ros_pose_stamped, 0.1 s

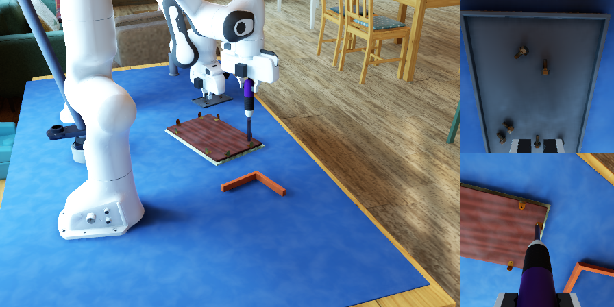R 516 -131 226, -1 0 -100, 56 -83 0, 31. L 488 309 31, 0 0 -100, 34 -94 0, 10. Camera 60 -1442 758, 25 84 -49, 96 -29 -2
right_pose: {position: {x: 0.5160, y: -0.1309, z: 0.2255}, orientation: {x: -0.957, y: -0.290, z: 0.003, w: 0.001}}
right_gripper: {position: 0.0314}
left_pose: {position: {x: 0.4883, y: 0.3090, z: 0.0306}, orientation: {x: -0.985, y: -0.175, z: -0.001, w: 0.002}}
left_gripper: {position: 0.0098}

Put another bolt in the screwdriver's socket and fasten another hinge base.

right_pose: {position: {x: 0.5161, y: -0.1308, z: 0.2264}, orientation: {x: -0.957, y: -0.290, z: 0.003, w: 0.001}}
right_gripper: {position: 0.0004}
left_pose: {position: {x: 0.4876, y: 0.3094, z: 0.0298}, orientation: {x: -0.984, y: -0.176, z: -0.001, w: 0.002}}
left_gripper: {position: 0.0099}
